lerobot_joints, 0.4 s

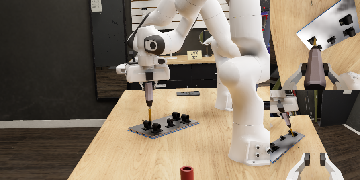R joints 21 25 -40 128 90 95 32, 594 -320 213, 23 95 -19, 97 -24 0, 21. L joints 46 5 -6 133 1 42 -38, 458 31 206, 0 -1 -100, -97 -24 0, 33. Camera 285 1829 600, 13 -97 -22, -99 -12 -5
{"right_j1.pos": 20.8, "right_j2.pos": 25.0, "right_j3.pos": -40.0, "right_j4.pos": 127.6, "right_j5.pos": 90.2, "right_j6.pos": 95.2, "right_j7.pos": 32.3, "right_grip.pos": 26, "left_j1.pos": 45.7, "left_j2.pos": 4.9, "left_j3.pos": -6.2, "left_j4.pos": 133.0, "left_j5.pos": 1.5, "left_j6.pos": 42.1, "left_j7.pos": -37.7, "left_grip.pos": 41}

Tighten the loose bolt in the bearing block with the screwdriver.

{"right_j1.pos": 20.8, "right_j2.pos": 25.0, "right_j3.pos": -40.0, "right_j4.pos": 127.6, "right_j5.pos": 90.2, "right_j6.pos": 95.1, "right_j7.pos": 32.4, "right_grip.pos": 26, "left_j1.pos": 45.6, "left_j2.pos": 5.4, "left_j3.pos": -6.2, "left_j4.pos": 133.1, "left_j5.pos": 1.6, "left_j6.pos": 41.5, "left_j7.pos": -37.8, "left_grip.pos": 28}
